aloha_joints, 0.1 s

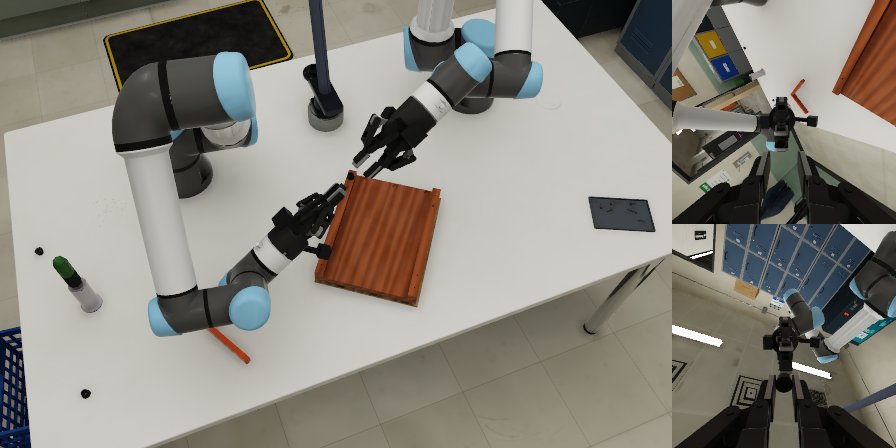R joints -9 36 103 -6 36 -79, 451 -146 276, -22 85 48, -90 2 -44, 17. L joints 23 1 123 170 46 26, 428 -61 320, 21 -84 -50, 38 54 -75, 30. Camera 1102 -385 1228, -52 19 -83, 35 94 0
[0.398, 0.019, 2.151, 2.973, 0.805, 0.458, 0.35, -0.150, 0.621, 1.792, -0.109, 0.632, -1.381, 0.20]

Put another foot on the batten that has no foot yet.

[0.397, 0.019, 2.152, 2.974, 0.803, 0.458, 0.35, -0.106, 0.640, 1.784, -0.184, 0.619, -1.467, 0.00]
